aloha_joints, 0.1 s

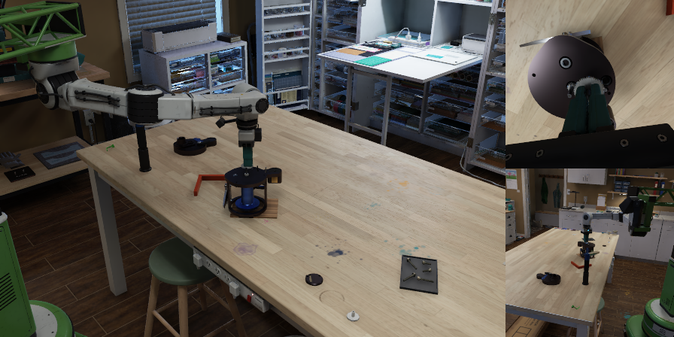R joints 103 92 -99 69 -85 82 -147, 569 -530 165, 0 0 -100, 92 38 0, 7. Torso joints 380. Base. Camera -788 -1240 896, 80 41 -44, 44 -90 -2
[1.798, 1.611, -1.730, 1.212, -1.475, 1.432, -2.557, 0.07, 0.380, 0.000, 0.000, 0.000]

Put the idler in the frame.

[1.798, 1.608, -1.732, 1.211, -1.477, 1.429, -2.558, 0.04, 0.380, 0.000, 0.000, 0.000]
